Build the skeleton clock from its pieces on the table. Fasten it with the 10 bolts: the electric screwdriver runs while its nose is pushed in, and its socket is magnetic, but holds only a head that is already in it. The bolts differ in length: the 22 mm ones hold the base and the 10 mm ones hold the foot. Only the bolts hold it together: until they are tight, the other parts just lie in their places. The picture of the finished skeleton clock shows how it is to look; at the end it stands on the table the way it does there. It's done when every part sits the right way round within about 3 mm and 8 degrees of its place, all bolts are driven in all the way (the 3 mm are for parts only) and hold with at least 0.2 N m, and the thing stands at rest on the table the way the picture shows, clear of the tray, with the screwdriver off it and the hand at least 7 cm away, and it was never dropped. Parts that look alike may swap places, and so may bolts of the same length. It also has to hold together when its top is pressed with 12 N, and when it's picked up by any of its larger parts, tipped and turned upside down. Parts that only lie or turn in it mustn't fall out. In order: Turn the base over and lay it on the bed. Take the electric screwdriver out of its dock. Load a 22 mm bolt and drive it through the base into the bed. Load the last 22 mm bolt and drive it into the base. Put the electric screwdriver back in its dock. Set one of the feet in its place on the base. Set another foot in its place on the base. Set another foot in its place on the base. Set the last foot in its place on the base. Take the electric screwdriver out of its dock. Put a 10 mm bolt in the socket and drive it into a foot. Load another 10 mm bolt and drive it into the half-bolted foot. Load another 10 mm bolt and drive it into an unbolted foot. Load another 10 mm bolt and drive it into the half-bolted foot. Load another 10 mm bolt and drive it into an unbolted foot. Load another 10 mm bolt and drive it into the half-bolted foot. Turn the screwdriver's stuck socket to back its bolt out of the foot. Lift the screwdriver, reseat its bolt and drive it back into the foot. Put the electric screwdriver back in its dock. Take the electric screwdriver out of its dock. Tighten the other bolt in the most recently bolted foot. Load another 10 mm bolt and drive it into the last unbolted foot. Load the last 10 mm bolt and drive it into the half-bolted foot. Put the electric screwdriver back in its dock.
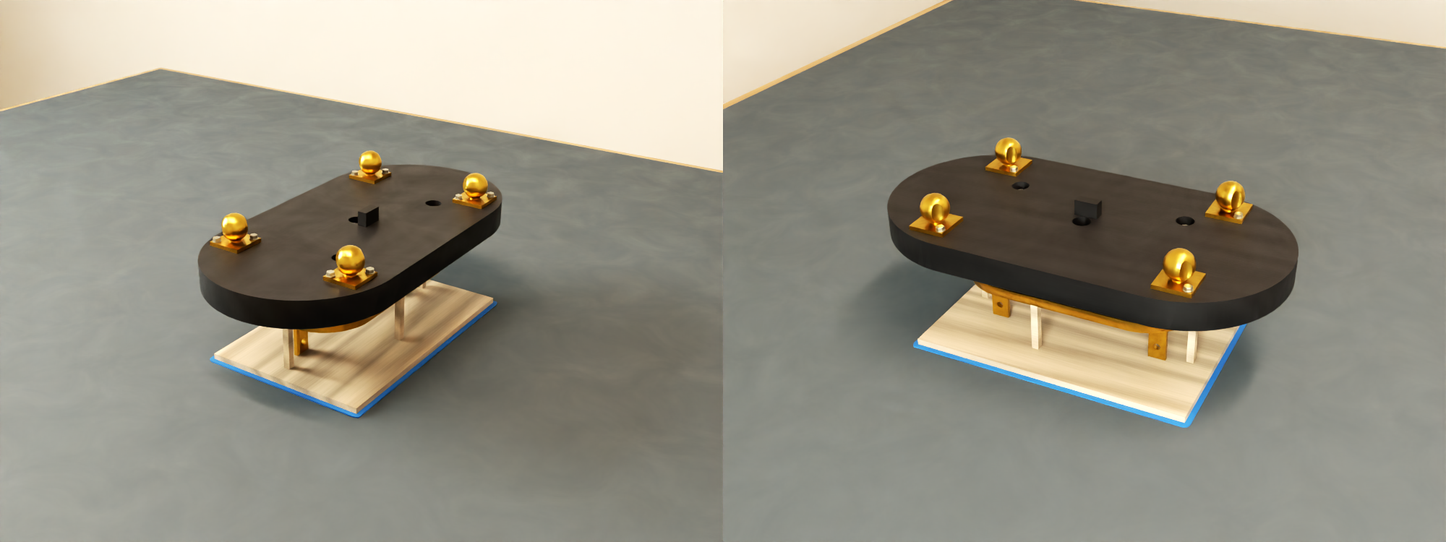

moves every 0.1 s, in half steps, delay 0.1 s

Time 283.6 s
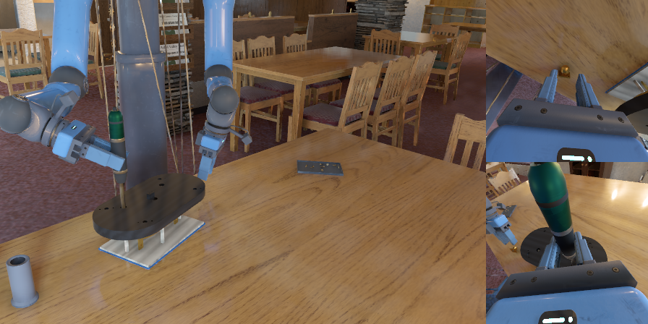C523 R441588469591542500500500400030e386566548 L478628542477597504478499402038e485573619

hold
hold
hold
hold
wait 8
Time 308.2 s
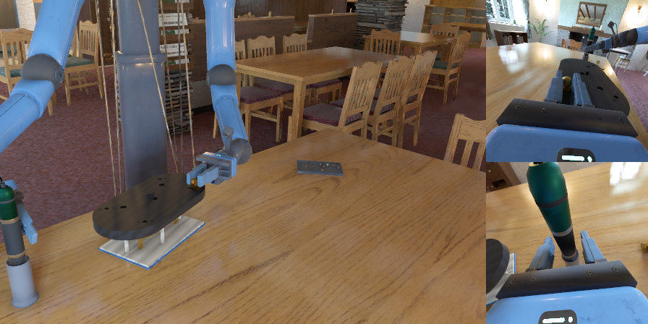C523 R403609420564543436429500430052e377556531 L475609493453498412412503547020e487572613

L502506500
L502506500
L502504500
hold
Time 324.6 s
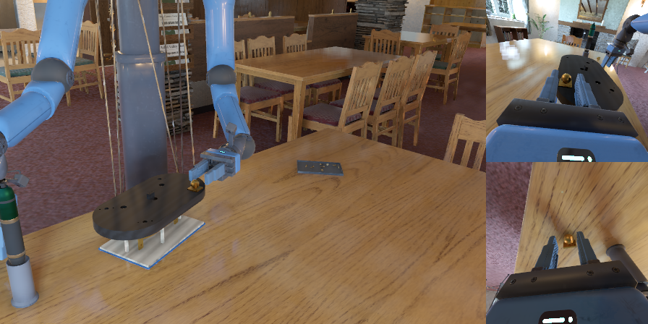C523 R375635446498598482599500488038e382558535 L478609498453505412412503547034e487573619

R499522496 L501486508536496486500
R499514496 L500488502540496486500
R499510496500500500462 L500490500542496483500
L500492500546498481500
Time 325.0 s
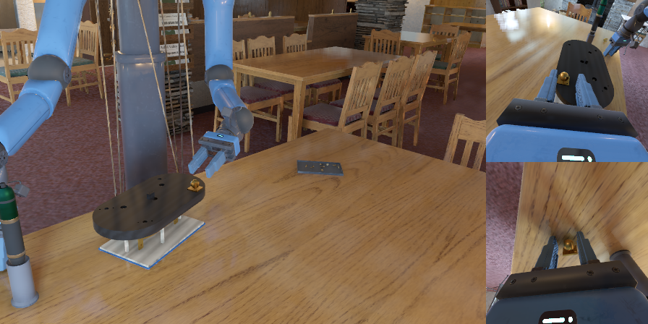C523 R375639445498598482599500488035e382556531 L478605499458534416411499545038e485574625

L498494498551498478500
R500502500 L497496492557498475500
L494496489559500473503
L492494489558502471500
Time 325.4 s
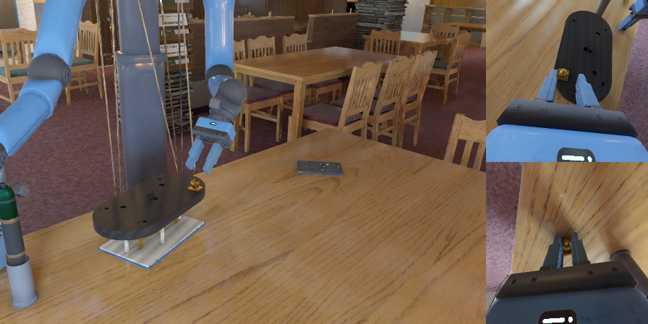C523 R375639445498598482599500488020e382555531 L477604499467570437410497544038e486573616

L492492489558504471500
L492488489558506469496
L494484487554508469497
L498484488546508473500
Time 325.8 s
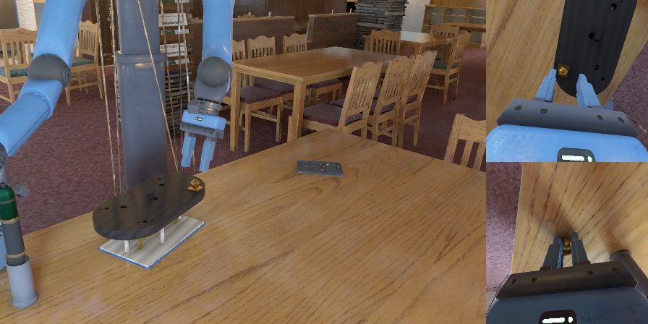C523 R375639445498598482599500488020e382555531 L475602496484595474411498546041e484565592

L500488490537506476507
L501502494524504484500
L499514496513502492500
L500514498
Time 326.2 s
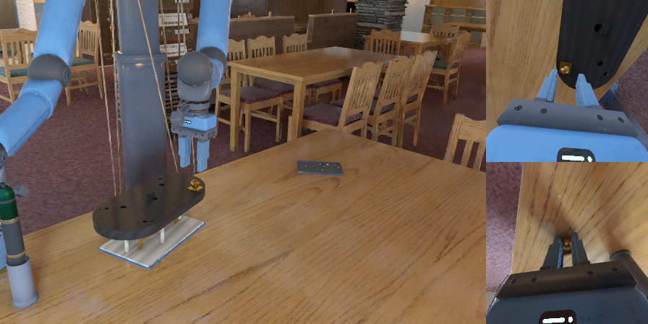C523 R375639445498598482599500488020e382555531 L475602494499600498413500549038e480554574

L500504498
hold
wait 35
L500502500
L504518499502500498500
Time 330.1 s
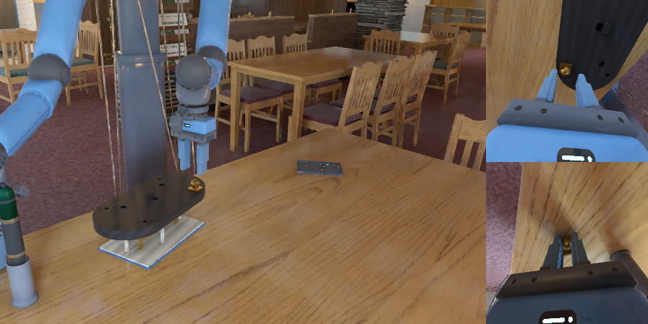C523 R375639445498598482599500488020e382555531 L475603494499600499413500549038e480553573

L506534499
L506538499
L504536499500498500494
L502528500
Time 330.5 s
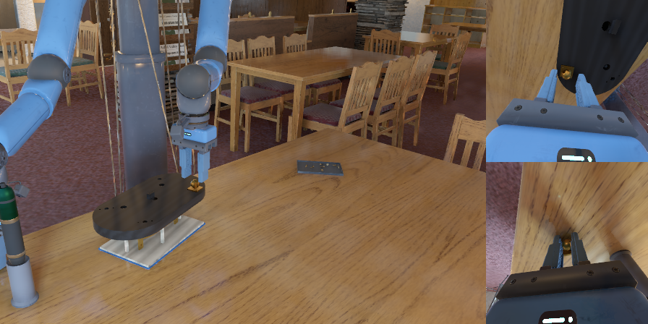C523 R375639445498598482599500488020e382555531 L476609494500600500413500549038e480553573

L502516500
L502508500500500500504
hold
hold
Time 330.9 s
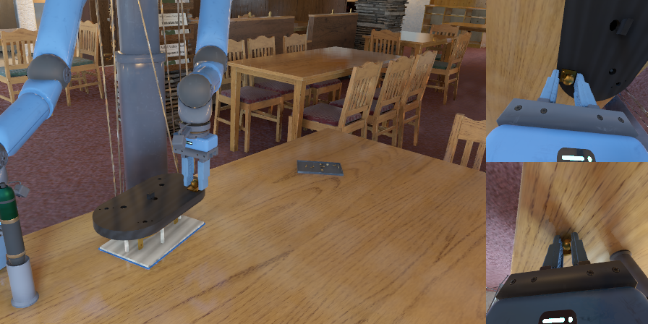C523 R375639445498598482599500488020e382555531 L476613494500600500413500548032e480553573

L500498500500500500468
hold
hold
hold
hold
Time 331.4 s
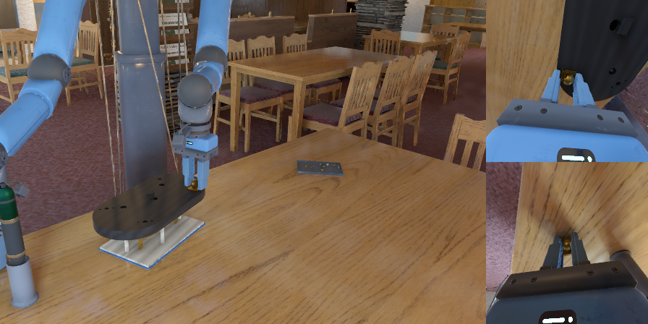C523 R375639445498598482599500488020e382555531 L476613494500600500413500549022e480553573

hold
hold
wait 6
L500496500500504500500
L500492498500508500500
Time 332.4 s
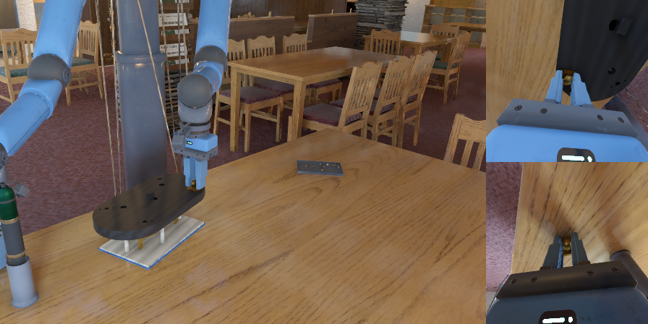C523 R375639445498598482599500488020e382555531 L476613494500600500413500549020e480553573

L500490498500518500500
L498494500500530500500
L498498500500542500500
L498498500500552500500
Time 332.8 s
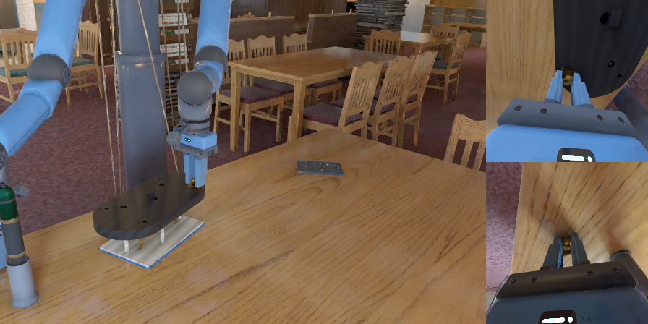C523 R375639445498598482599500488020e382555531 L476612494500600500423500564020e480553573

L498496498500558500500
L498496498500560500500
L498496500500562502500
L498498500502562502500
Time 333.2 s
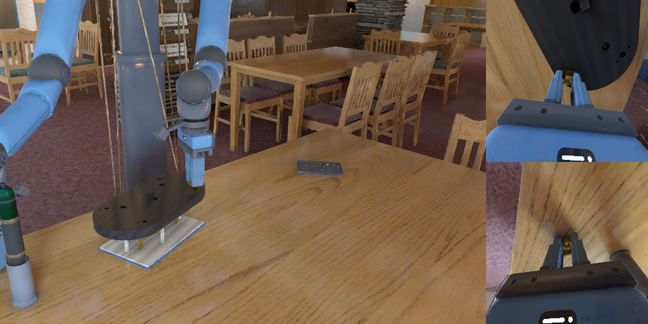C523 R375639445498598482599500488020e382555531 L476611494500600499458500591020e480553573

L500498500502562500500
L500498500500562500500
L498498500500562500500
L498498500500562500500
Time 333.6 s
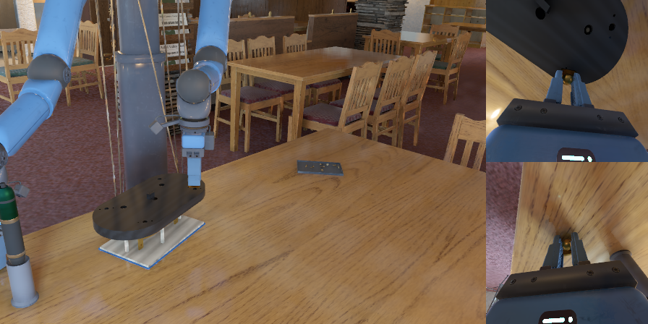C523 R375639445498598482599500488020e382555531 L475611494499600500504500600020e480553573

L500496500500556500500
L500498500500546500500
L500498498500534500500
L500500500500522500500
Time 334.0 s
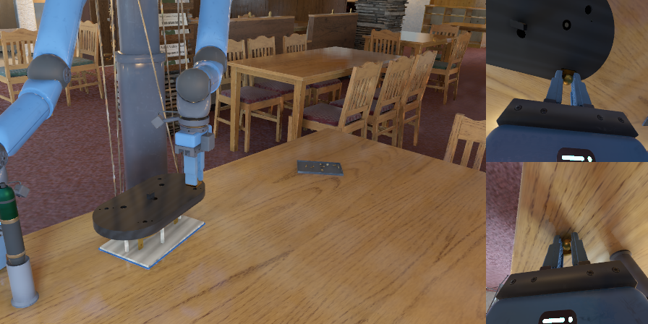C523 R375639445498598482599500488020e382555531 L475610494499600500542501591020e480553573

L500500500500512500500
hold
hold
hold
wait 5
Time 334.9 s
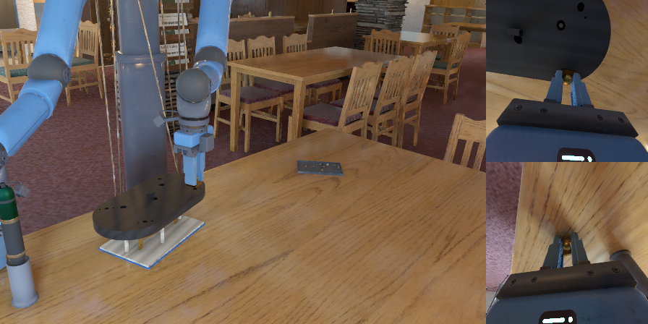C523 R375639445498598482599500488020e382555531 L475610494499600500549501587020e480553574

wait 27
L500500500500500502500
L502502500498498502500
L502504500497498505500
L502504498497498505500
L502502498
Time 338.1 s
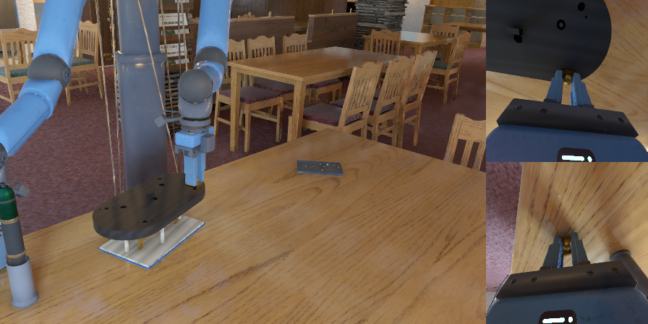C523 R375639445498598482599500488020e382555531 L476611494497600499548503588020e481554574

L502504500
L500504500
L500506498
L500506498498500500500
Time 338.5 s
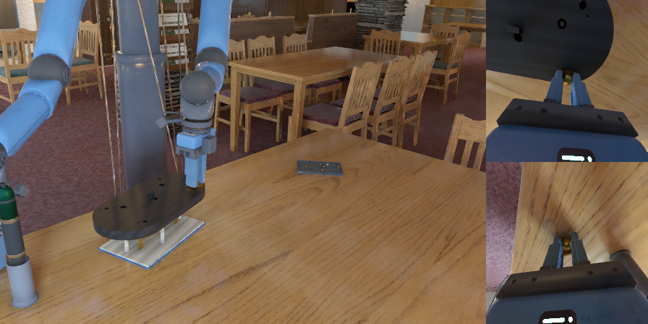C523 R375639445498598482599500488020e382555531 L476612494496600498547504588020e481554574

L500504500
L500504500
L498506500
hold
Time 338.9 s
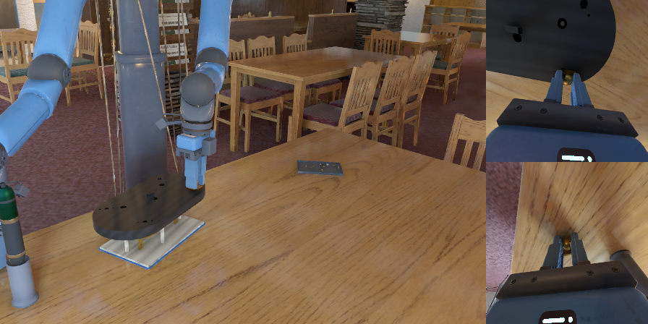C523 R375639445498598482599500488020e382555531 L476613494496600497547505588020e481554575

hold
hold
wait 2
L500500500502500500515
L500500500502500500514
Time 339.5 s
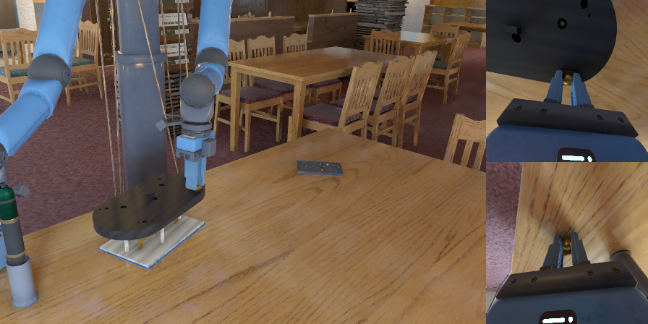C523 R375639445498598482599500488020e382555531 L476613494497600497547504588020e481555575

hold
hold
hold
hold
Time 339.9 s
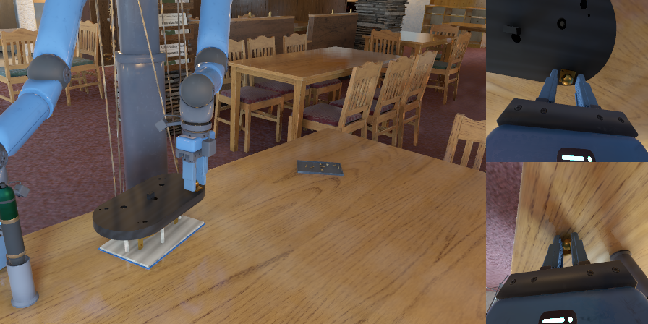C523 R375639445498598482599500488020e382555531 L476613494497600498547504588035e481554575

hold
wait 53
R502496502 L500494500
R505480503500502498500 L500476502
R509464509503504493500 L507458507498500500500
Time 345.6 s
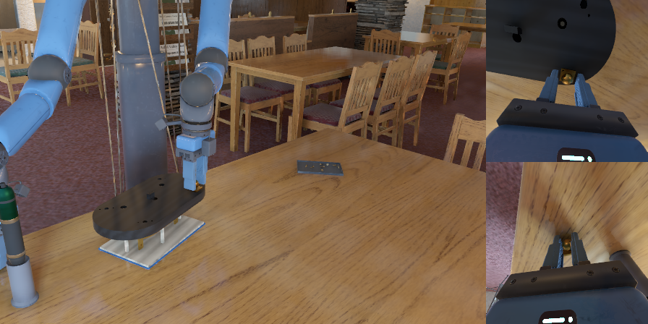C523 R375639445498598482599500488020e382556531 L476612494497600498547504588034e481554575

R524464523505506483500 L527452520498500498500
R538468537508510472500 L550454535497502496500
R552472547513516464500 L568462550495502495500
R560470551514520457500 L578474561495502493500
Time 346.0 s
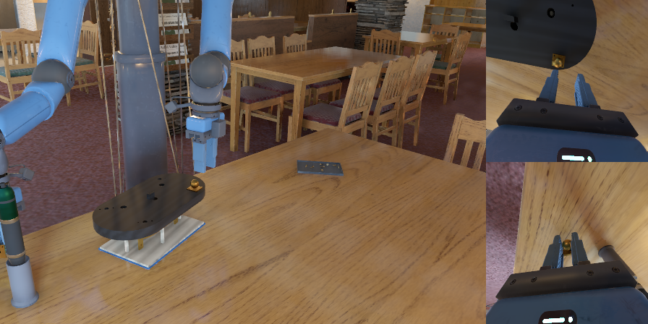C523 R382631451512598487597486481020e382560537 L483602499498600495548505587034e483557579

R563470553515522455500 L579486565497502494500
R561468553518524457500 L579496565499502494500
R562466549520526457500 L577506567499500494500
R564466549520526458500 L575514569
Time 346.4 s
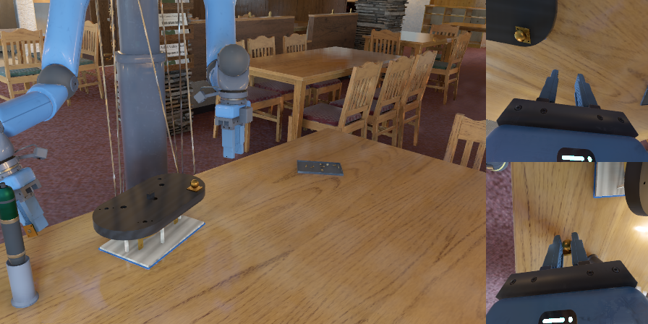C523 R395625462541591493583460461020e381564545 L501599513503600492550506587034e488565591

R564464547520528458500 L573520570
R562464547520530460500 L571524568
R558466546520530460500 L570528572502498498500
R555468544520530460500 L570528574
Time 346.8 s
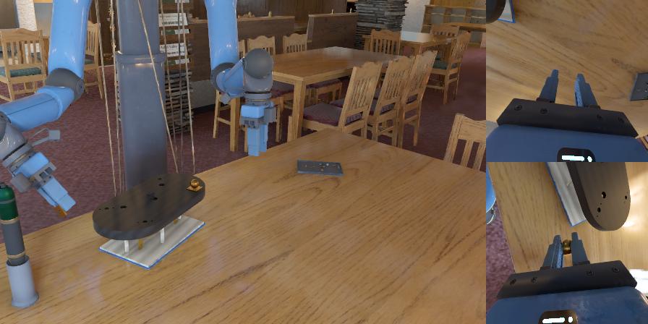C523 R409617473565576494558446438020e381568554 L517604528504600492549506587034e491570604

R555468542521530462500 L574524576504496499500
R555468540521528462500 L576522575504496501500
R553470540523528462500 L574522572505496503500
R553474540523530462500 L569520568507494503500
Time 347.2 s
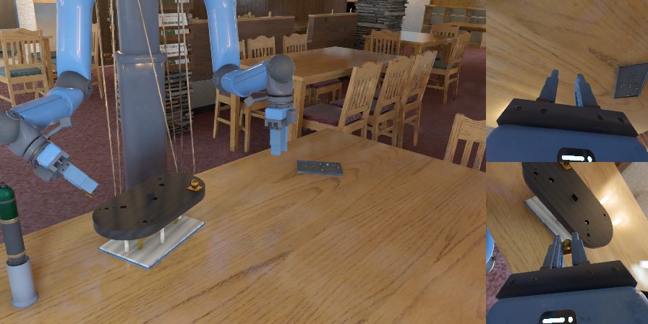C523 R421611482582557488526446420020e383572567 L533610545503600494547504588034e493572614

R557480542521530462500 L567516569507494505500
R557482542520528460500 L563514565507496505500
R557482542520526460500 L548510551507496503500
R555482540520526460500 L531506534504496501500
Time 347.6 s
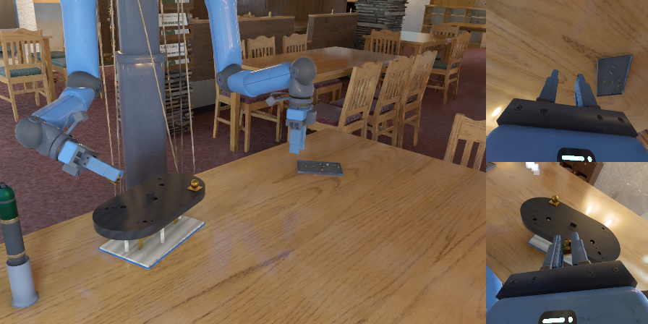C523 R433606491591534477493458410020e385574582 L547613559499600498544502590034e495573618

R553484540522526458500 L515502516
R548488539520524458500
R546492537518522459500
R546496533518520461500
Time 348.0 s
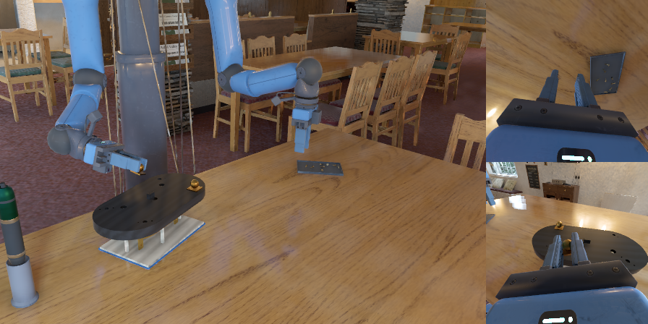C523 R445603500592511463466479409020e385574597 L550614562499600499542501591034e496572619

R539502528515516467500
R530508522510512474500
R521518515505508483500
R511522508503504491500
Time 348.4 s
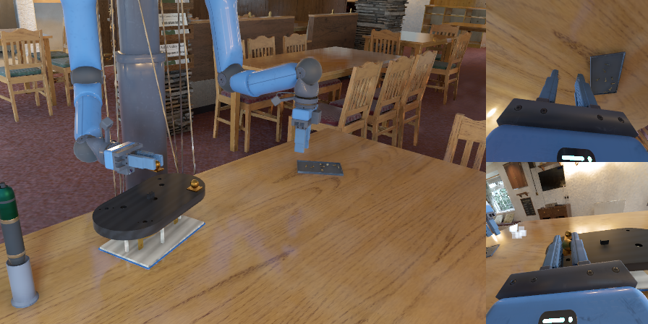C523 R453604506588494453453498412020e381573603 L550614562499600499542501591034e496572619

R505514503
hold
hold
hold
hold
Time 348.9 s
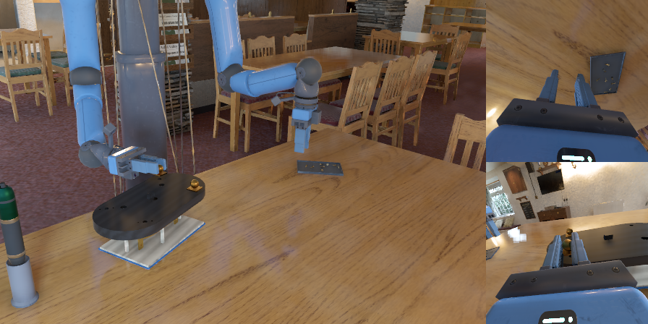C523 R454607507587493452452500412020e381573602 L550614562499600499542501591034e496572619

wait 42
R500500500503500504500
R500502500505498505500
R500502498503498506500
R502502498503500506500
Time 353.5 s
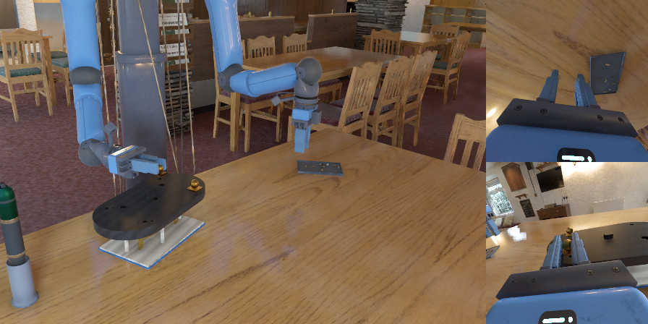C523 R454607507588496452452500412020e381573602 L550614562499600499542501591034e496572619

R502502500503500506500
R500500500503500506500
R498502498505500505500
R500502498505498505500
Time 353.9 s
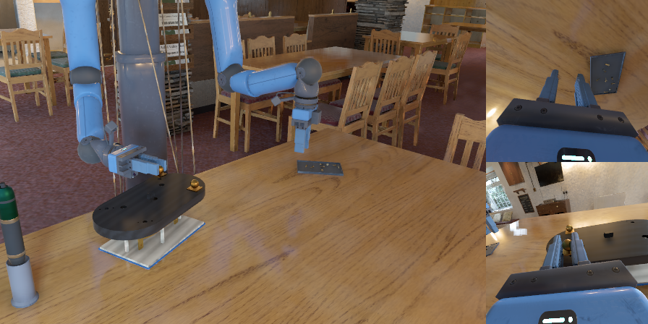C523 R454607506588500452452500412020e380572603 L550614562499600499542501591034e496572619

R500500500503498506500
R500500500503500506500
R500500500503500506500
R502500500503500506500
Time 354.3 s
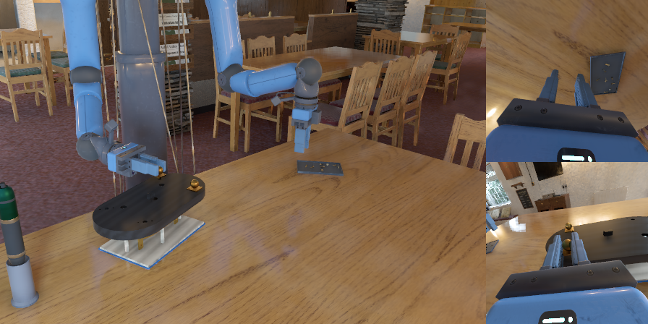C523 R454608506588506453453500412020e380572604 L550614562499600499542501591034e496572619

R500502500505500505500
R500502500505498505500
R500502500503498506500
hold
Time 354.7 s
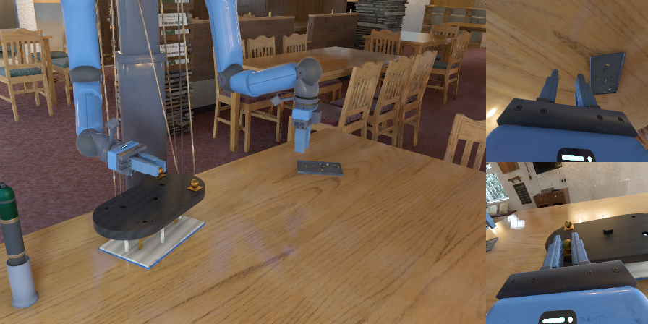C523 R454608506588511454454501411020e380572604 L550614562499600499542501591034e496572619

R500502500502500502500
R500502498
R500504500
R498504500
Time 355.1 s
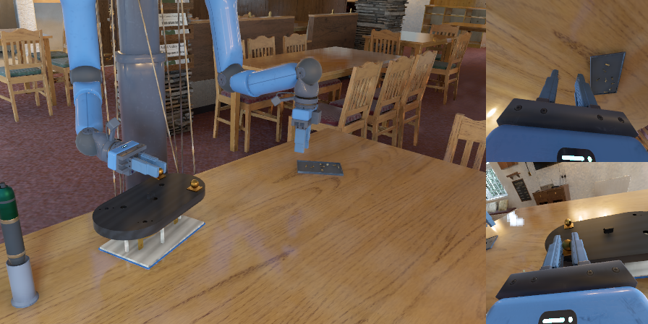C523 R454609506588513454454501411020e380572604 L550614562499600499542501591034e496572619

R498504500
R500504500
R500506502
R500508502
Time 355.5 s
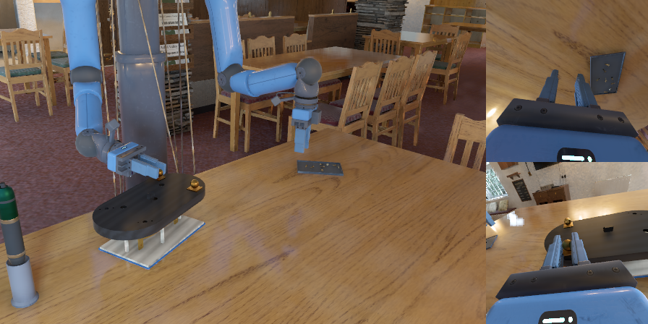C523 R454610506588513454454502411020e380572604 L550614562499600499542501591034e496572619

R500508502500500502500
hold
hold
hold
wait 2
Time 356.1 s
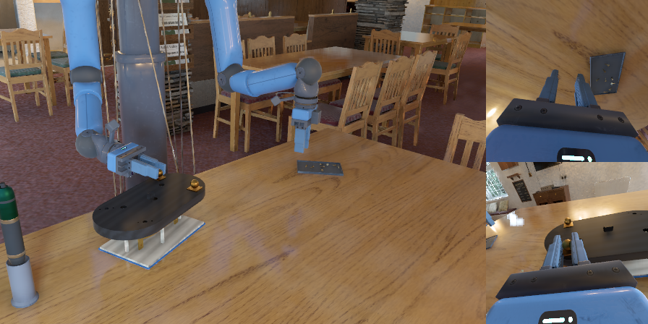C523 R453610506588512454454501411020e380572604 L550613562499600499542501591034e496572619

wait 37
R502506500
R502502500
R502498500502500502500
R504496499504500499500
hold
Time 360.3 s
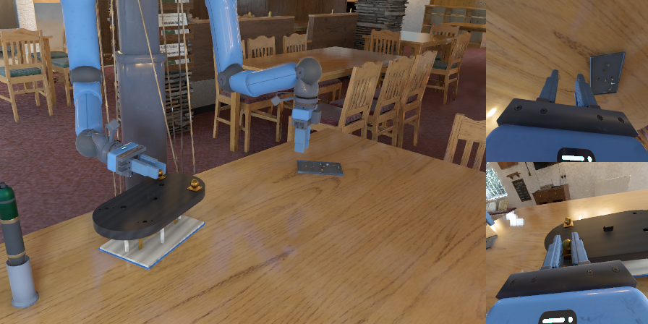C523 R454610506588513454454502411020e380572604 L550614562499600499542501591034e496573619

R500498500
R498502500500498498500
R498504500
R500506498
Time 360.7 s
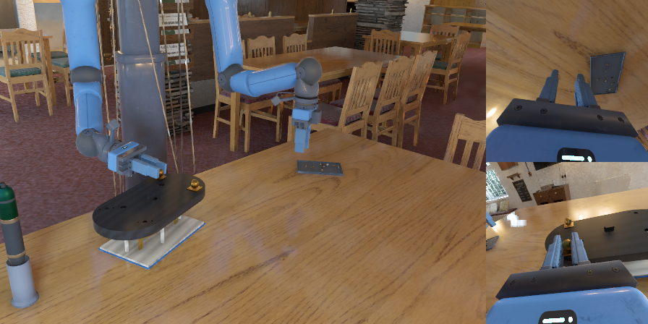C523 R454610506588513455454503411020e381572603 L550614562499600499542501591034e496572619

R500506498
R500508498
hold
hold
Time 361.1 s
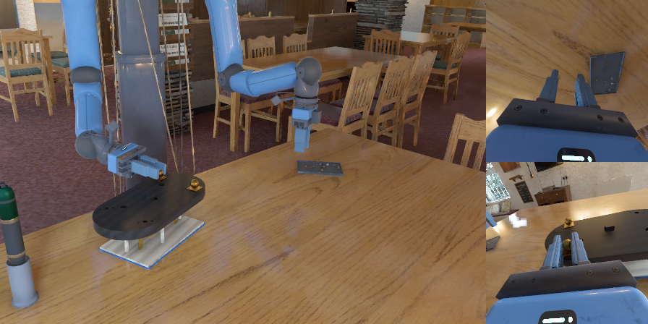C523 R454610506589512455455503411020e381573603 L550613562499600499542501591034e496572619

hold
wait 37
R500506498
R500502500502502502500
R500498498504502501500
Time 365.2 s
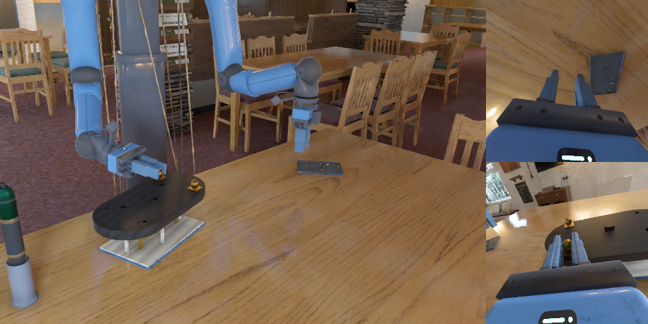C523 R454610506589512455455503411020e381573603 L550614562499600499542501591034e496572619

R500496498
R500496498502500500500
hold
R500500500
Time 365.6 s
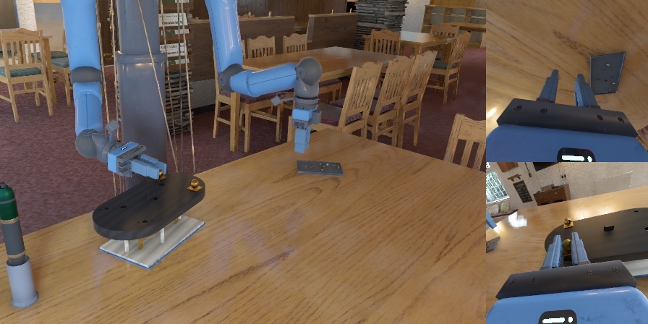C523 R454610505588513455454505411020e381573603 L550614562499600499542501591034e496573619

R498504500
R500504500
R500506500
hold
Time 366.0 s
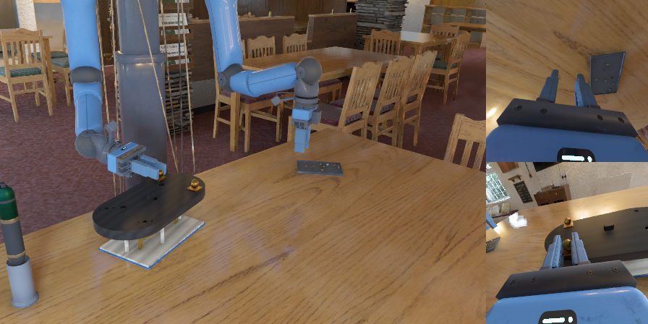C523 R454610506588513455454505411020e381573603 L550613562499600499542501591034e496572619

hold
hold
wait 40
R500502500
R500498500502500500500
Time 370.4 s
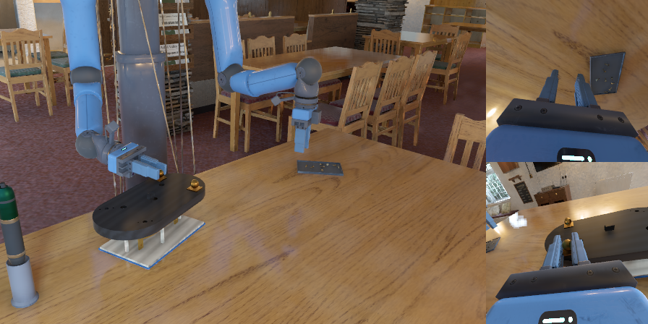C523 R454610506589512455454505411020e381573603 L550614562499600499542501591034e496572619

R498496500
R498492500502500500500
R498496502
R498502502
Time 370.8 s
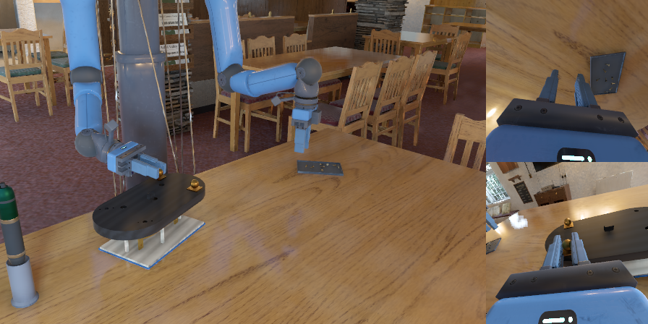C523 R454609506588513455454507411020e381572603 L550614562499600499542501591034e496573619

R498506502
R500506500
R500506500
R500508500
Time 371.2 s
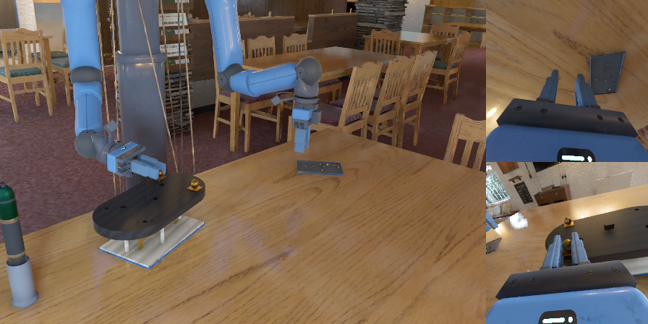C523 R454610506589513455454507411020e381572603 L550613562499600499542501591034e496572619

hold
R498510500
hold
hold
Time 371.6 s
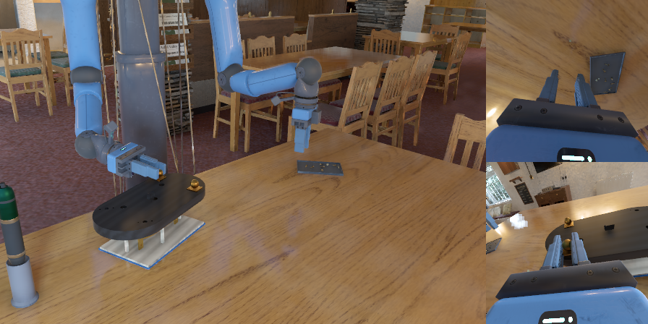C523 R454610506589512455455506411020e381573603 L550614562499600499542501591034e496572619

hold
hold
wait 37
R500506500
R500502500
